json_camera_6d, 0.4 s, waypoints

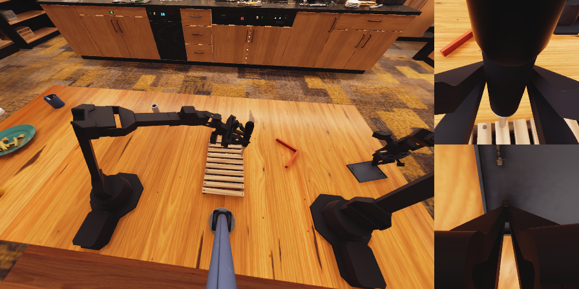R 785 97 724, 0 59 81, -98 14 -10, 2. L 129 -22 614, 88 40 24, -21 79 -57, 29. Camera 659, 0 -59 -81
{"right": {"position": [0.785, 0.097, 0.724], "rotation": [0.175, 0.796, -0.579, -0.985, 0.143, -0.100], "gripper": 0.002}, "left": {"position": [0.129, -0.022, 0.614], "rotation": [0.422, -0.457, -0.783, -0.206, 0.793, -0.573], "gripper": 0.029}}

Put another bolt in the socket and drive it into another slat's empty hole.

{"right": {"position": [0.787, 0.078, 0.700], "rotation": [0.174, 0.797, -0.578, -0.985, 0.144, -0.098], "gripper": 0.000}, "left": {"position": [0.129, -0.022, 0.614], "rotation": [0.422, -0.457, -0.783, -0.206, 0.793, -0.573], "gripper": 0.025}}
